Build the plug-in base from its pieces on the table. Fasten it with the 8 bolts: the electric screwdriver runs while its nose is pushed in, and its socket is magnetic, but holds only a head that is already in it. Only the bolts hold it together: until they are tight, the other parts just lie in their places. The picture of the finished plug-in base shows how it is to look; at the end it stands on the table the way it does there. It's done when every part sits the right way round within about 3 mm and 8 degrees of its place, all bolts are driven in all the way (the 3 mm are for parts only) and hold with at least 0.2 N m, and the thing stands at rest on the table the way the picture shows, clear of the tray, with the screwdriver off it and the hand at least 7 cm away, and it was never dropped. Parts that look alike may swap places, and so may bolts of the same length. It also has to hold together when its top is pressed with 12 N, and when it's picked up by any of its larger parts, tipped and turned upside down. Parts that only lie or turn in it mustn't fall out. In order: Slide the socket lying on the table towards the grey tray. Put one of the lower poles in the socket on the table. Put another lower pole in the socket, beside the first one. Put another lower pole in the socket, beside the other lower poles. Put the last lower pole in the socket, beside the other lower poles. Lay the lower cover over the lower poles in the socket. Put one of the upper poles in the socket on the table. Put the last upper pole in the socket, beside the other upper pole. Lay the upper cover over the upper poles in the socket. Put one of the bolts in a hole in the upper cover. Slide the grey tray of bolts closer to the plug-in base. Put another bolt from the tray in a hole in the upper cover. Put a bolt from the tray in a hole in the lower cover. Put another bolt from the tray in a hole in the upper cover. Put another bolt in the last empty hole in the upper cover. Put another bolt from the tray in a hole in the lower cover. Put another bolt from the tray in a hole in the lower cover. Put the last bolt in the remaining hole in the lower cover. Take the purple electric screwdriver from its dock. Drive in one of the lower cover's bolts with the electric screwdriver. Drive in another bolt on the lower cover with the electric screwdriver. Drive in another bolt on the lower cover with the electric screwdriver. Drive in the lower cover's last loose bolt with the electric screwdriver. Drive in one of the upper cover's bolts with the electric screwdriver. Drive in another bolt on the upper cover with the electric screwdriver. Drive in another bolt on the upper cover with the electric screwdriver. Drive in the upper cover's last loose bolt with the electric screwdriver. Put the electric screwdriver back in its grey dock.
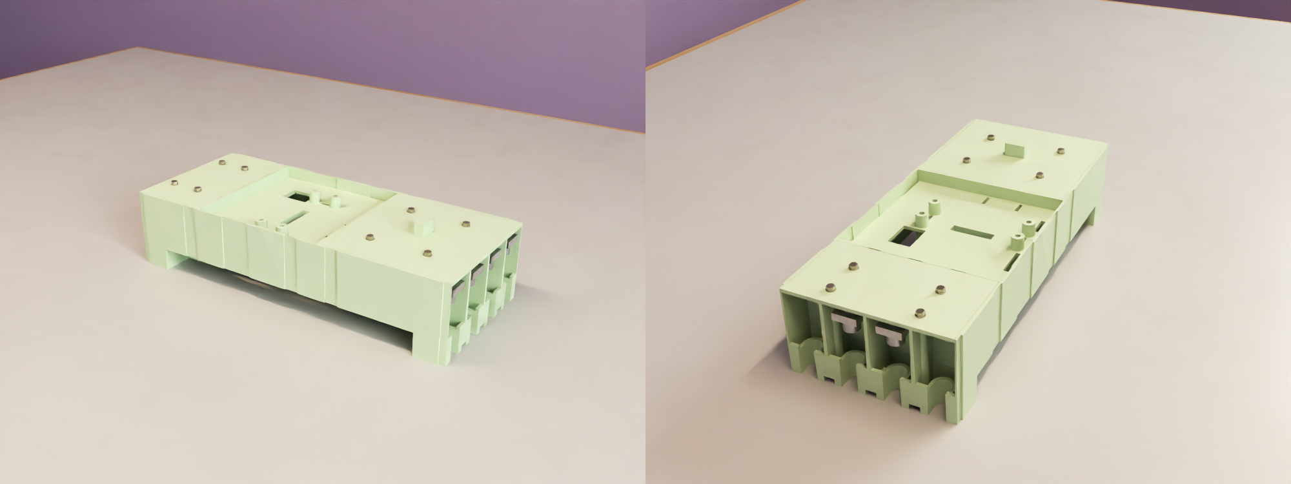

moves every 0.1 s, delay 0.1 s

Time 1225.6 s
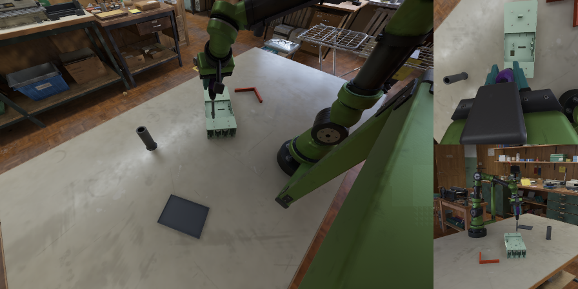C556 R499574363484587547596503527032e582503322

hold
hold
hold
hold
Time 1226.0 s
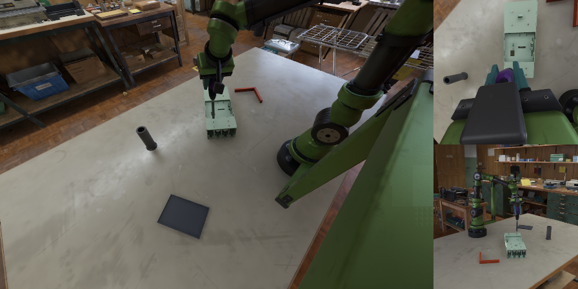C556 R499574363484587547596503527032e582503322

hold
hold
hold
hold
